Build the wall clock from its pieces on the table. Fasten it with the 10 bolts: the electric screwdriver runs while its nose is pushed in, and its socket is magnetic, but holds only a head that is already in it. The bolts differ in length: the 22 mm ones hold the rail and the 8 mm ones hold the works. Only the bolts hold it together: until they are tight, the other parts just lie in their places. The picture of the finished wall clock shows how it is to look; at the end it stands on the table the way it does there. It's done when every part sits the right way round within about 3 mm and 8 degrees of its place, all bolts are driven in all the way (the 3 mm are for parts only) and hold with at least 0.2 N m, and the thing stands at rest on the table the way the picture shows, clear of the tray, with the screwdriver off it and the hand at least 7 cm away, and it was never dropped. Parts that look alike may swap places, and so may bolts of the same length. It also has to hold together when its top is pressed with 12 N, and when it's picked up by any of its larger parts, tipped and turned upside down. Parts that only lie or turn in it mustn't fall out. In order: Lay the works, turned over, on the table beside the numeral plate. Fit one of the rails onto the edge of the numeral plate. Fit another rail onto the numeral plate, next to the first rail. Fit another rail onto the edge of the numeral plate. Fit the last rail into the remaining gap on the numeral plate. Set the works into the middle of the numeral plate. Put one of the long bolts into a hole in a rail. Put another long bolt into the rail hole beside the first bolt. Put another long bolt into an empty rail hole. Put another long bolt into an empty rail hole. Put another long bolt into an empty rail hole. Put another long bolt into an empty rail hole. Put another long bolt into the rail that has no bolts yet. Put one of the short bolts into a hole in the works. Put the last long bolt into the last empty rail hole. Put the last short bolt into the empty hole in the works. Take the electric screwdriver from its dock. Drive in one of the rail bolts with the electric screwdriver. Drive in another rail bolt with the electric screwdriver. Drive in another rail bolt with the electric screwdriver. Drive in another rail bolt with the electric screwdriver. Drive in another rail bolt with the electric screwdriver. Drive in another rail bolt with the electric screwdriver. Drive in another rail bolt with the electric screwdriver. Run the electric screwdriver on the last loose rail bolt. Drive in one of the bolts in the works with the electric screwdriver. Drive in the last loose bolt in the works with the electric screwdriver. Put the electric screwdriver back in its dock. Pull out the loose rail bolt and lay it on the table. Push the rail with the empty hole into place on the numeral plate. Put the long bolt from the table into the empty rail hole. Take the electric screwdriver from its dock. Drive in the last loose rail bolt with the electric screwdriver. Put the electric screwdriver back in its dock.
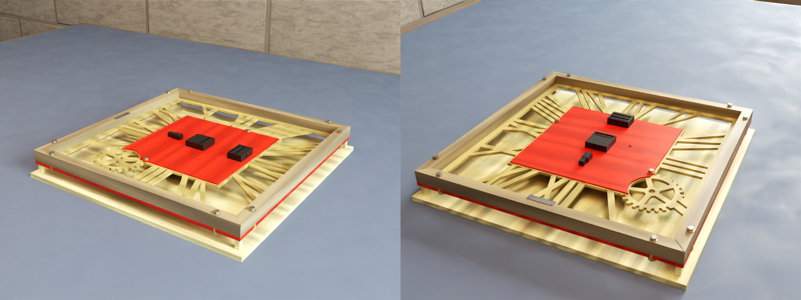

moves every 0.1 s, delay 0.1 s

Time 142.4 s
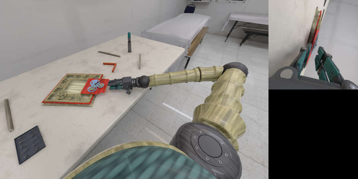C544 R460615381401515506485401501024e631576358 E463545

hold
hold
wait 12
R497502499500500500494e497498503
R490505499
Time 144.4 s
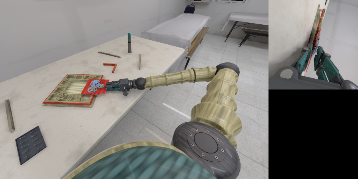C544 R453619381401515506485401501018e625579364 E463545

R491501501
hold
hold
hold
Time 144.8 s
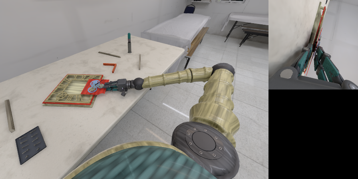C544 R451620382401515506485401501018e623581365 E463545

R499499499500500500482
hold
hold
R500501500
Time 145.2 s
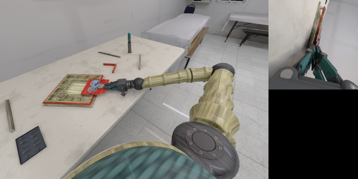C544 R451619382401514506486401501002e623581365 E463545

hold
hold
hold
hold
hold
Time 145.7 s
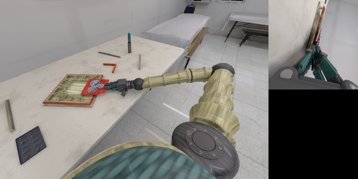C544 R451619381401513506487401501002e623581365 E463545

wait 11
R500501500
R500498501
R501494501
R501489501
R501484500
